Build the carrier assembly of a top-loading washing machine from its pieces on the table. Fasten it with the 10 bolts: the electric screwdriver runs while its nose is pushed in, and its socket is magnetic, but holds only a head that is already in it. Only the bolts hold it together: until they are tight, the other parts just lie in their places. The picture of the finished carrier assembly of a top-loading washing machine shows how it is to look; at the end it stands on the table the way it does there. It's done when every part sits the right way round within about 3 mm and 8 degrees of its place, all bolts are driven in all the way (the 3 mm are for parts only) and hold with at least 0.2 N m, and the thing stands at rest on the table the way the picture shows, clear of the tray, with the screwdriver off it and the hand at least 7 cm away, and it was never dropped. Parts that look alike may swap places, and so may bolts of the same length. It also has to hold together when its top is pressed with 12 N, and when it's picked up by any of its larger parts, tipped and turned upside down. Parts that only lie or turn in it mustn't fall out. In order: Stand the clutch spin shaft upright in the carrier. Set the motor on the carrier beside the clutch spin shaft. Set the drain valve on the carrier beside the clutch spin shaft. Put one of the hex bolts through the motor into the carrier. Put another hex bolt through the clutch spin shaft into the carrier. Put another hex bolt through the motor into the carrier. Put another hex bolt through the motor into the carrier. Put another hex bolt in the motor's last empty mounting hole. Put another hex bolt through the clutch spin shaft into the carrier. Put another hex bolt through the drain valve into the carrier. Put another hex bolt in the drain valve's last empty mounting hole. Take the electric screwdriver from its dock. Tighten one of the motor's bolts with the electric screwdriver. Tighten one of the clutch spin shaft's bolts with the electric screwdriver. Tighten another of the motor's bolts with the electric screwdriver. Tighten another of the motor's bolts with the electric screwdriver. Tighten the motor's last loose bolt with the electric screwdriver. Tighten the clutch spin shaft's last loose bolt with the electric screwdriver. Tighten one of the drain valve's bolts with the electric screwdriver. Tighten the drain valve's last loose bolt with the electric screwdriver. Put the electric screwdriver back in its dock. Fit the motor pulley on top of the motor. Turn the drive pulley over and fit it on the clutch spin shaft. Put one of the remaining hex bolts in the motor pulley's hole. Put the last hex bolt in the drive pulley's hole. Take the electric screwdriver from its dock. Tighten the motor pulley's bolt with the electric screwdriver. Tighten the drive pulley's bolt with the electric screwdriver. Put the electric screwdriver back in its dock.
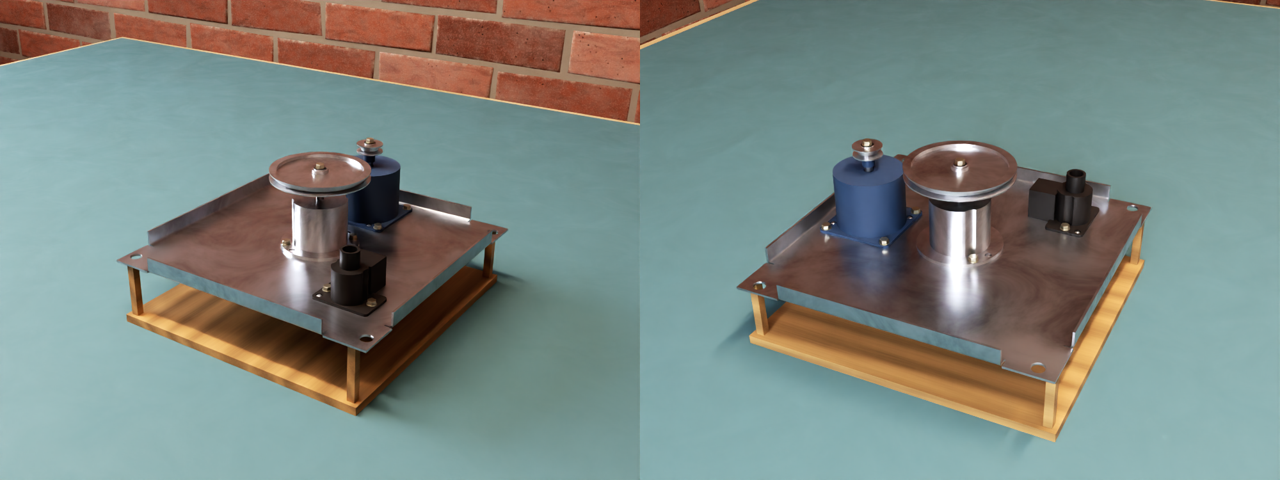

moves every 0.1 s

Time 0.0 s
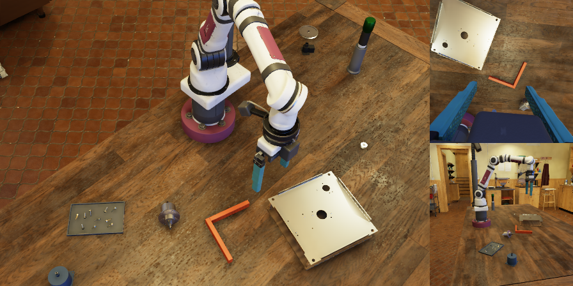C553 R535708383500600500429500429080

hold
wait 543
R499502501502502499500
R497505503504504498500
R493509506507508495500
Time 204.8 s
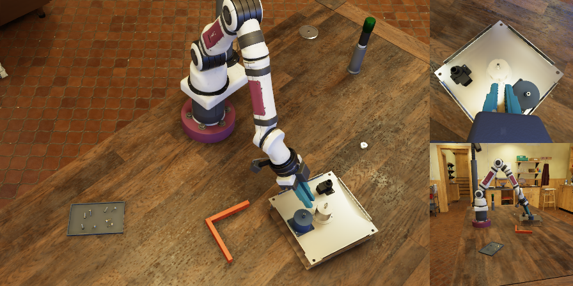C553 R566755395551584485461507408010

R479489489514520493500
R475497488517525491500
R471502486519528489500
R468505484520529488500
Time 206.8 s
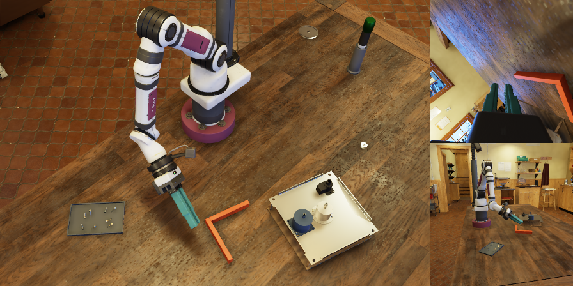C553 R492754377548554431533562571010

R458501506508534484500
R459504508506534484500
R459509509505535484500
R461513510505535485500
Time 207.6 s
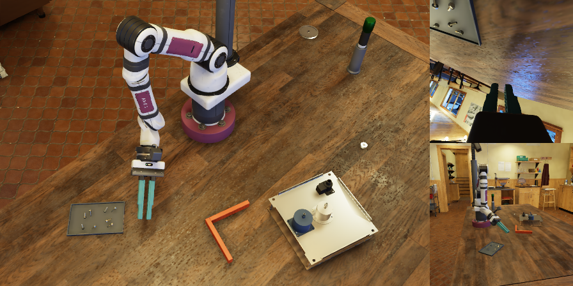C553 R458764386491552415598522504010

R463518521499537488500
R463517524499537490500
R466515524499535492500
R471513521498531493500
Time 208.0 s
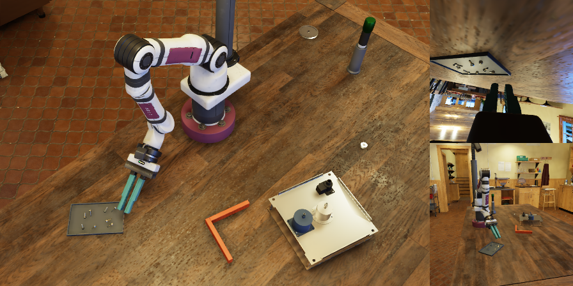C553 R443771396459554427589506455010

R477511517498525495500
R482510513499519496500
R489508508500511498500
R495506504501505499500
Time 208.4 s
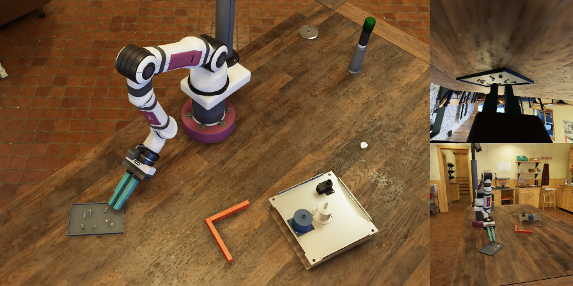C553 R437775401446555436576500436010

R498504501501502500500
hold
hold
hold
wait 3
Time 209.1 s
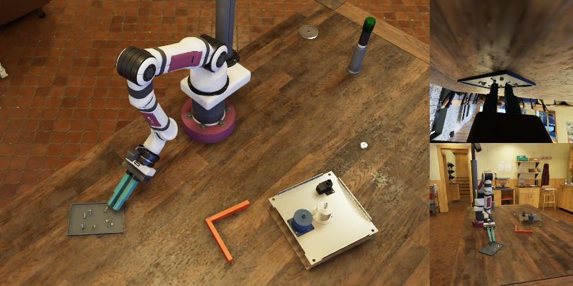C553 R436775401446556437576501435010

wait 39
R500501500
R500502500
R500504500500499500500
R500506500
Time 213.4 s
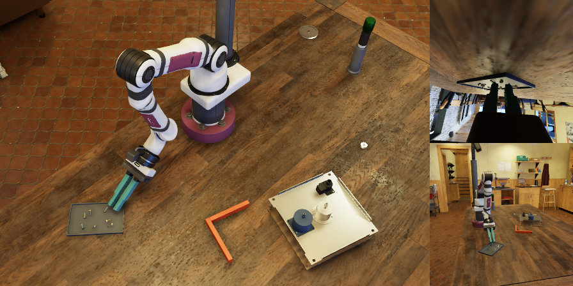C553 R436777401446556437576501435010

R500506500
R500504499
hold
R500501500
R500500500500500500497
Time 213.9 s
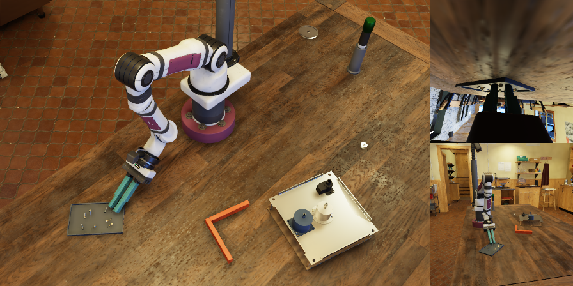C553 R436778400446556437576501435010

hold
R500500500500500500497
R500500500500500500497
hold
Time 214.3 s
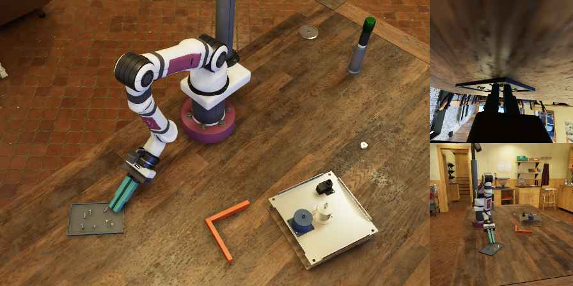C553 R436778400446556437576501435006

hold
hold
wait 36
R500498500
R500495500
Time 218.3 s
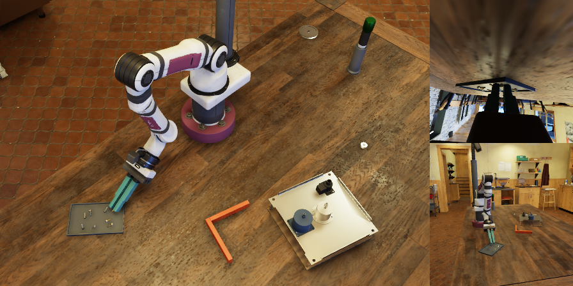C553 R436778400446556437576501435006

R501491496498499500500
R503486490497497500500
R506480481494495500500
R509476473492494499500
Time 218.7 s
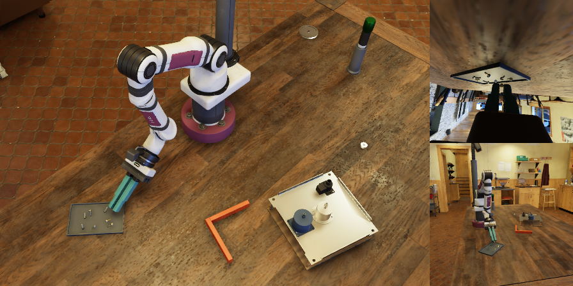C553 R438772396449553432579498438006

R512474464489492499500
R514472458487490499500
R519470456486488498500
R524469455485487498500
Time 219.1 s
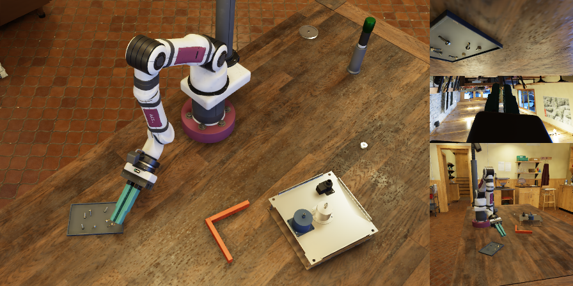C553 R444760380459541418586487450006

R526467458485486498500
R527465461486486498500
R530464463486485498500
R532464465487485498500
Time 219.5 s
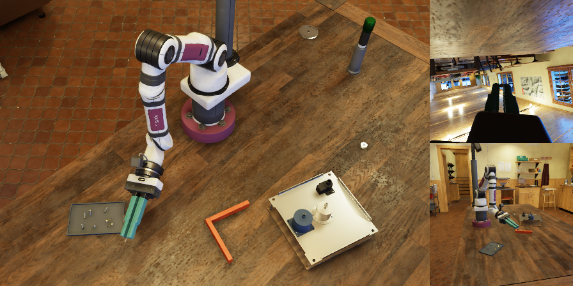C553 R455746363477525406593476471006

R533463468487484497500
R534463471488484497500
R537462475488484498500
R539463478489483498500
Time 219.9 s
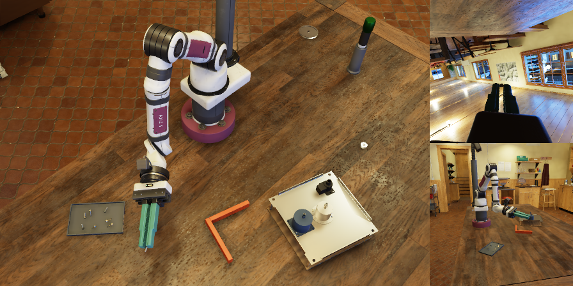C553 R470731351499509400595470496006

R541463481490482497500
R541464484490482497500
R543464487491482498500
R544464489491481499500
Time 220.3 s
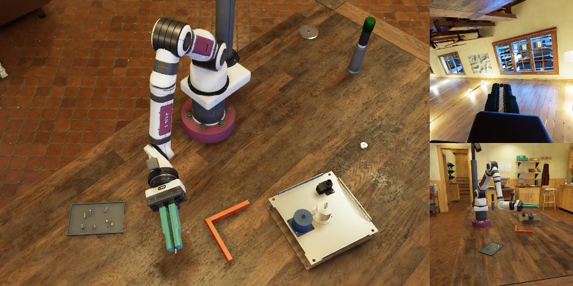C553 R487715344524496403592468524006

R546465493492480499500
R547466496493480499500
R548469500494480499500
R549471504494479499500
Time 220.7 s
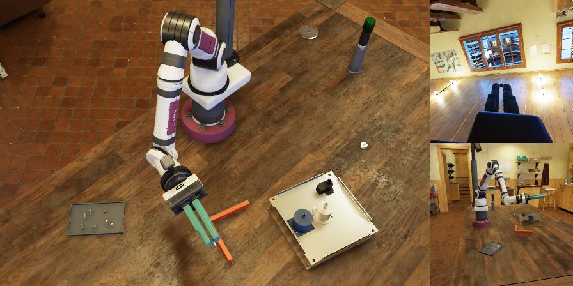C553 R507701342549486414581471551006

R550473508495478500500
R551474511496477501500
R552476515497477502500
R552478519497476503500
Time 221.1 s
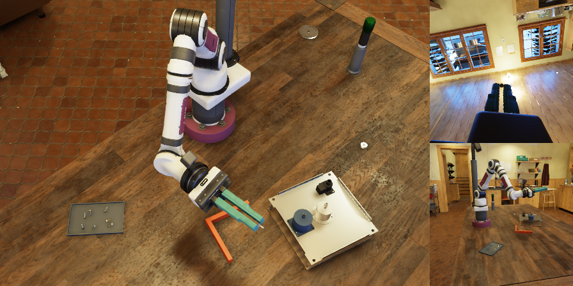C553 R528690347573483434561475575006

R552482523498476505500
R551486527500475506500
R550491531501474508500
R547496533502474510500
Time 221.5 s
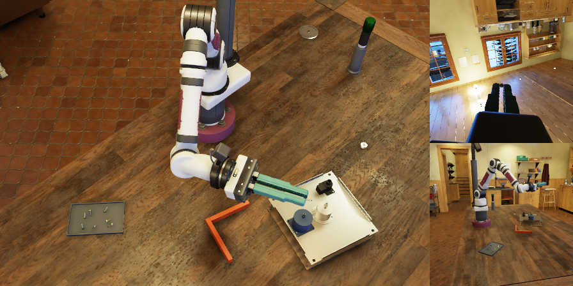C553 R550684358593490464534480592006

R545502536503474512500
R543508539505473515500
R539517540506473519500
R535524540507474522500
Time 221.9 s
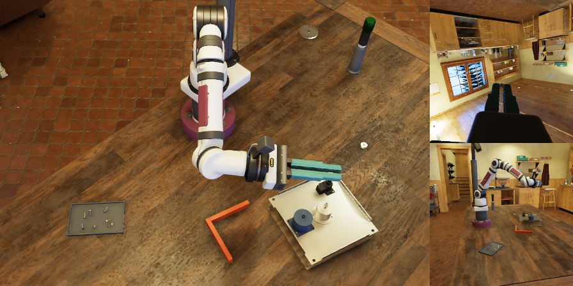C553 R568687373599512500503477597006

R529533537507476526500
R522539535507478529500
R515547529507480533500
R509551523506483535500
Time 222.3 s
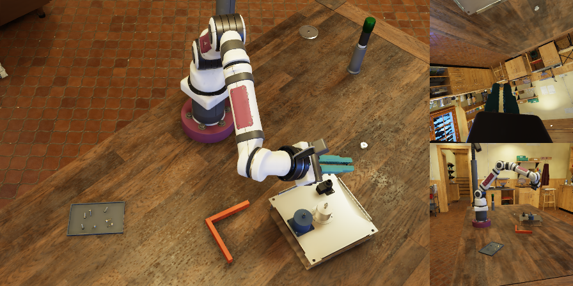C553 R578703388581548533484464592006

R504555516503487537500
R499557509501491538500
R495558503498494539500
R492557499495496539500
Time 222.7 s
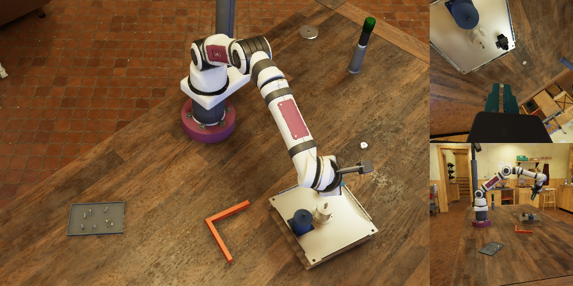C553 R578727392539581544493455589006

R490554494491498538500
R489551490487500538500
R490547487484501535500
R492542485483502532500
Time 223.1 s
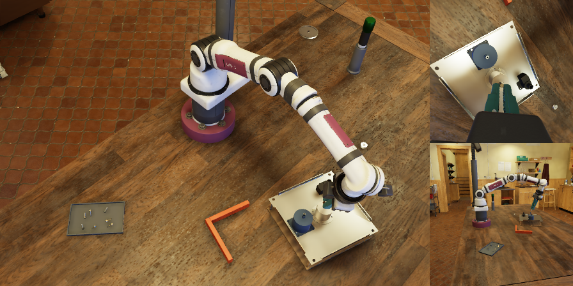C553 R574749389490595530513472595006

R494535486484502526500
R495529489485501520500
R496521492489500514500
R497515495493500508500
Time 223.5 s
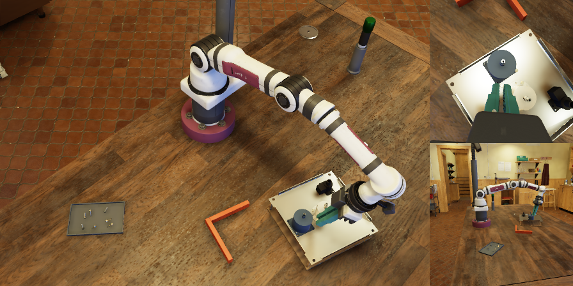C553 R571761384461591511521497598006

R498510498
R499506499499500501500
hold
R500501500
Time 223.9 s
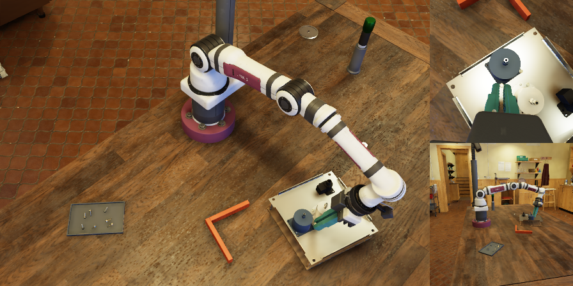C553 R571764384458590509521500598006

hold
hold
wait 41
R500501500
R499503500
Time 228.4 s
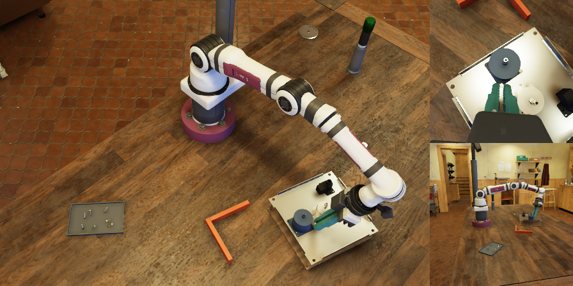C553 R571764384458591509521500598006

R499504499
R499504499
R500503500
R500502500
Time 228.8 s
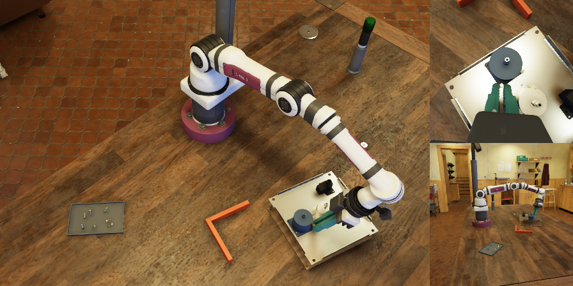C553 R570766383458591509521500598006

hold
R500501500
hold
hold
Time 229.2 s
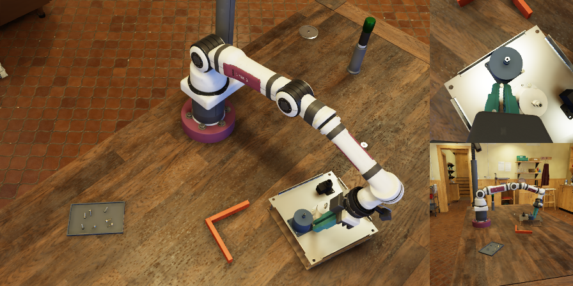C553 R571766383458590509521500598006

R499500500
R499500499
hold
R500501500
